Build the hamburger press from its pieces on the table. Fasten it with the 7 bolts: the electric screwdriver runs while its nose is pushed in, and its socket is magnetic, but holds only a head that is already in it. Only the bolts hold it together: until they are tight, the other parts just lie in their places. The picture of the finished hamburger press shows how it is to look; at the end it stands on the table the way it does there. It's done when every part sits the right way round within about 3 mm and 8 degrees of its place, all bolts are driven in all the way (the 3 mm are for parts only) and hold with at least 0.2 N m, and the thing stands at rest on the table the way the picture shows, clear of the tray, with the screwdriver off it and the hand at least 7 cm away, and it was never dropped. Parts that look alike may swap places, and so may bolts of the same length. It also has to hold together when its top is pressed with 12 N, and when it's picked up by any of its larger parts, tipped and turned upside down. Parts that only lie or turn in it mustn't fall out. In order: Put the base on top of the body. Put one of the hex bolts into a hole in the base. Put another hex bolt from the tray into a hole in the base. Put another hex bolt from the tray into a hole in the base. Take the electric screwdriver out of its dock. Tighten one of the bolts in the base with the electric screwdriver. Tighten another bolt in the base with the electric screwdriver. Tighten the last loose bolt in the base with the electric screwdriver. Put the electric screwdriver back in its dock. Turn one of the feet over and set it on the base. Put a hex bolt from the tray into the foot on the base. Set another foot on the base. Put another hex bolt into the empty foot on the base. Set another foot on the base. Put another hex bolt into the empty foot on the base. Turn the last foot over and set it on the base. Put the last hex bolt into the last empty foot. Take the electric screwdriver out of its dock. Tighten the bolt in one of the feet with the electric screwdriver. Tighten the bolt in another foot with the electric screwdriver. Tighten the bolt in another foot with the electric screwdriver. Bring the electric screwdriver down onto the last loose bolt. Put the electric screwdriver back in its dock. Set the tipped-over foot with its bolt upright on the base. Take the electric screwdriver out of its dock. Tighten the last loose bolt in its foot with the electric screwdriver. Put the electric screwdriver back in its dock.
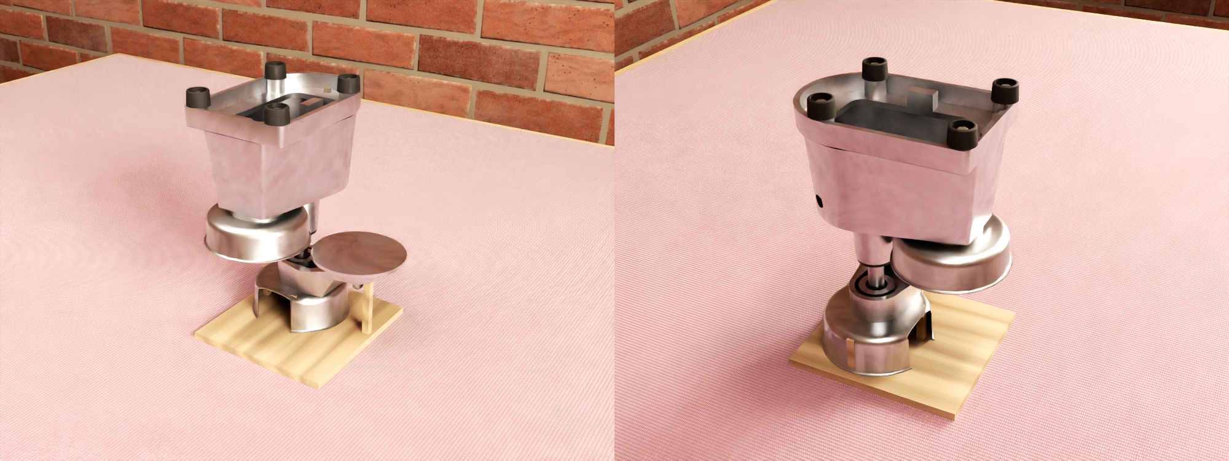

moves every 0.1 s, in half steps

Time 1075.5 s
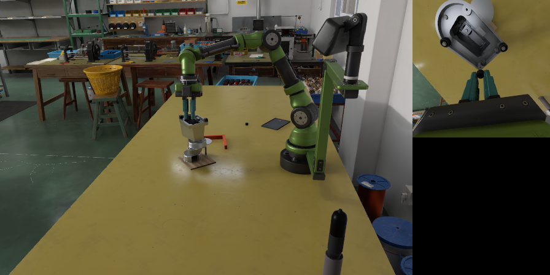C523 R482606547497598482599500483016e560539568

R500516500
R500518500
R500516500
R500514500
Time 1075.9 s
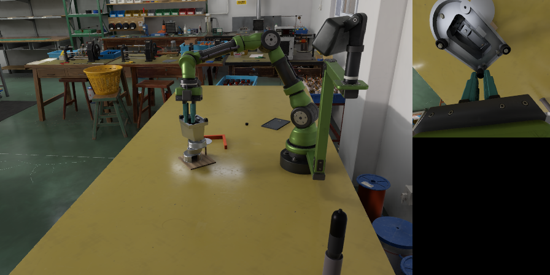C523 R482609547497598482599500483016e559540568

R500512500
R500508500
R500504500
R500504500
hold
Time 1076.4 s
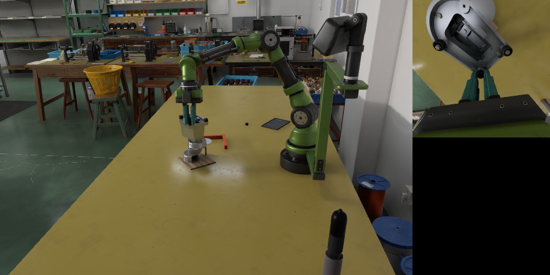C523 R482611547497598482599500483016e559540569

hold
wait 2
Re501496486
hold
hold
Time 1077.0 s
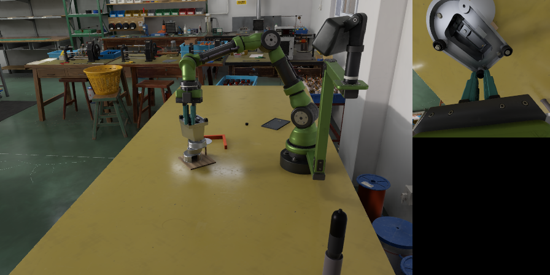C523 R482611547497598482599500483016e559540567

hold
hold
hold
hold
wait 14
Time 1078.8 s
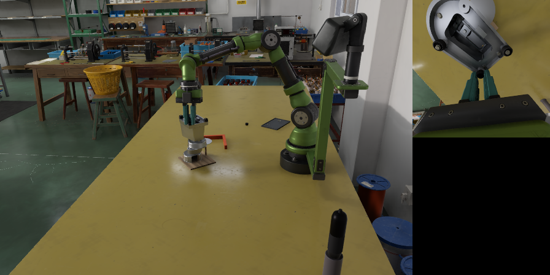C523 R482611547497598482599500483016e559540567

hold
R500504500500498500515
R500504500500498500510
R500504500500500500500
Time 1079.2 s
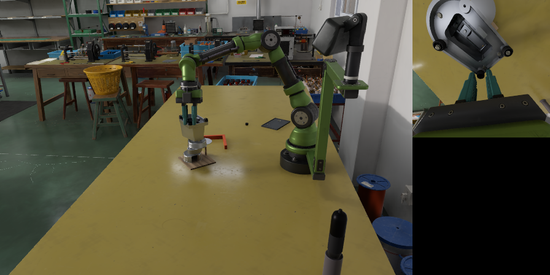C523 R482612547497598482599500484030e559540567

hold
hold
hold
hold
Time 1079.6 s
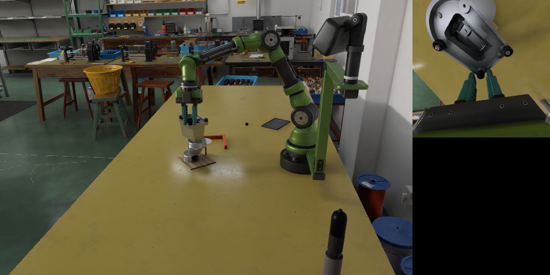C523 R482612547497598482599500483026e559540567

hold
hold
hold
hold
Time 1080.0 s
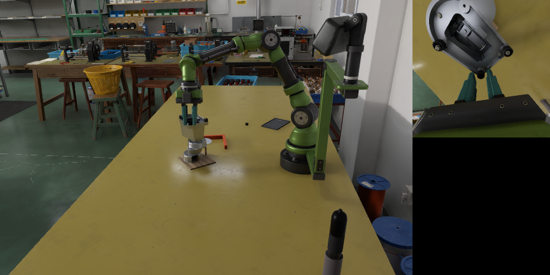C523 R482612547497598483599500483026e559540567

Re501498492
hold
hold
hold
hold
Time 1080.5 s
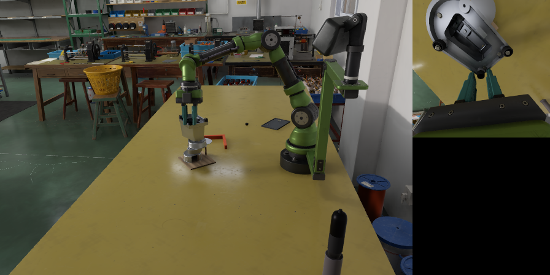C523 R482612547497598482599500483026e559539566

hold
hold
hold
hold
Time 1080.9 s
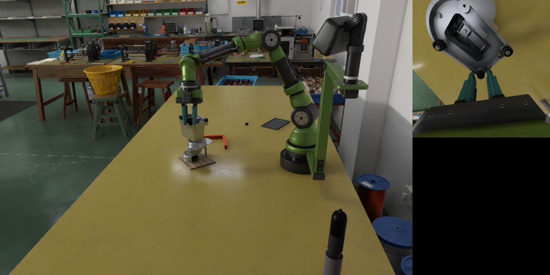C523 R482612547497598482599500483026e559539566

hold
hold
hold
hold
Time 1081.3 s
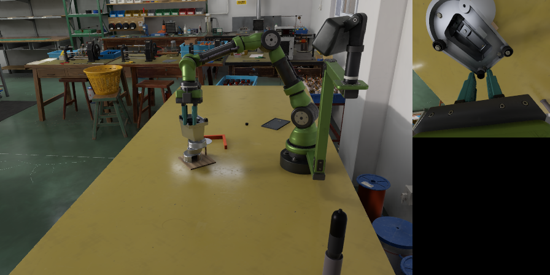C523 R482612547497598483599500483026e559539566

hold
hold
hold
hold
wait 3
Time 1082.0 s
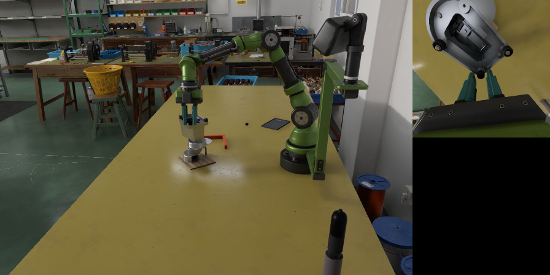C523 R482612547497598483599500483026e559539566

hold
hold
hold
hold
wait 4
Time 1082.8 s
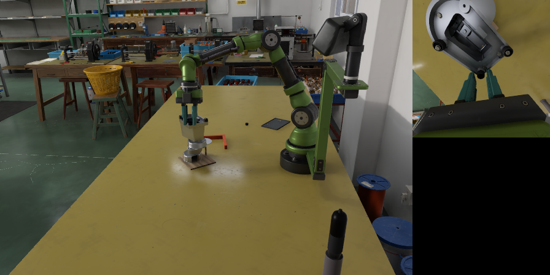C523 R482612547497598483599500483026e559539566

hold
hold
hold
hold
hold
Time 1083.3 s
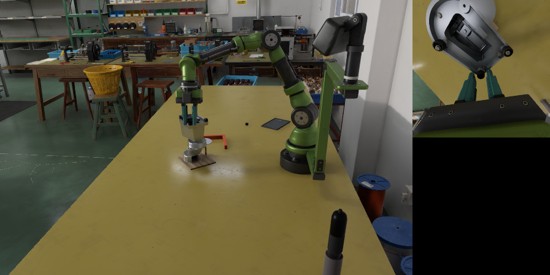C523 R482612547497598483599500483026e559539566

hold
hold
hold
hold
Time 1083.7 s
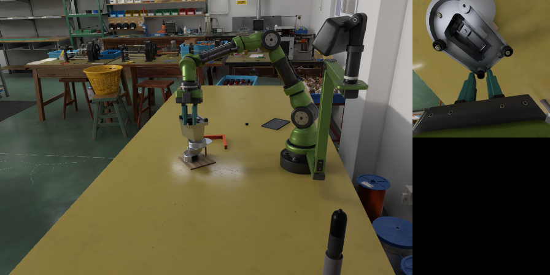C523 R482612547497598483599500483026e559539566

hold
hold
hold
hold
hold
